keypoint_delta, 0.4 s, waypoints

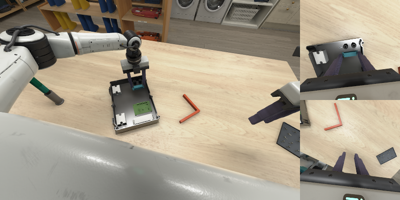R 364 346 148, 0 100 0, 99 0 10, 36. L -72 508 441, 0 100 0, 96 0 28, 64. Base. Camera 565, 0 84 54, 100 0 0

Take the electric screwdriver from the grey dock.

L424356489489501495511501505
